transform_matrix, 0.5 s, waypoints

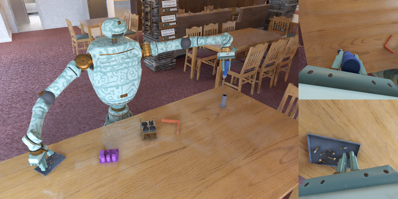R 428 -622 21, 1 0 -100, 85 -53 1, 11. L 488 671 338, 32 -12 -94, -34 -94 0, 32. Base. Camera 1409 -492 930, -74 42 -52, 50 86 -2
right matrix: 0.534 0.846 0.009 0.428 0.846 -0.534 -0.002 -0.622 0.003 0.009 -1.000 0.021; gripper: 0.011
left matrix: 0.884 -0.339 0.321 0.488 -0.318 -0.941 -0.118 0.671 0.342 0.002 -0.940 0.338; gripper: 0.032
base: 0.000 0.000 0.000

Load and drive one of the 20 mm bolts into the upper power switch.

right matrix: 0.534 0.846 0.009 0.428 0.846 -0.534 -0.002 -0.623 0.004 0.009 -1.000 0.015
left matrix: 0.884 -0.339 0.322 0.488 -0.318 -0.941 -0.116 0.671 0.342 0.000 -0.940 0.339; gripper: 0.000
